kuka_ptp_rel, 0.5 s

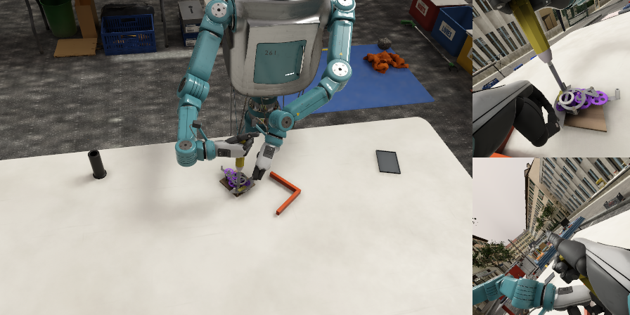R joints 60 26 -20 40 123 -97 -4, 552 -202 997, -57 82 -1, 82 57 6, 0, tips 68 94 80, 22 36 67, 6 33 58. L joints 75 -12 -92 52 40 -41 66, 561 -188 797, -2 -27 -96, -93 35 -8, 0, tips 18 -40 106, 19 -51 107, 7 -45 63. Torso joints 262. Base. Camera 1457 -476 1876, -67 16 -72, 20 98 4

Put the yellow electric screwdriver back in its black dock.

R: PTP_REL {A1 -7.28, A2 -4.82, A3 20.64, A4 14.87, A5 -15.74, A6 -3.77, A7 6.77}
L: PTP_REL {A1 0.03, A2 0.37, A3 -0.03, A4 0.96, A5 -0.55, A6 -0.39, A7 0.67}
